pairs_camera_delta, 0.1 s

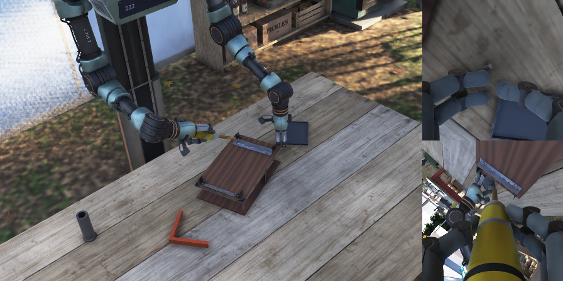R -13 -22 1630, 70 7 71, -68 37 63, 23, tips 0 -20 145, 12 22 146, -12 20 146. L 273 8 1915, 8 78 63, 4 -63 77, 6, tips 0 12 129, 12 -11 130, -12 -11 130. Base. Camera 2012, -8 -77 -63

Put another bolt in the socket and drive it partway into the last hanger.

R: position x=+0 y=-1 z=+0 rotation rx=-0.1 ry=+0.0 rz=+0.0 grip=-15 thumb thumb_x=+0 thumb_y=+26 thumb_z=-13 index index_x=+0 index_y=-21 index_z=-8 middle middle_x=+0 middle_y=-20 middle_z=-8 | L: position x=-2 y=+3 z=+0 rotation rx=-0.4 ry=+5.2 rz=+3.1 thumb thumb_x=+0 thumb_y=+0 thumb_z=+0 index index_x=+0 index_y=+0 index_z=+0 middle middle_x=+0 middle_y=+0 middle_z=+0 | base forward=+0 left=+0 turn_left=+0.0
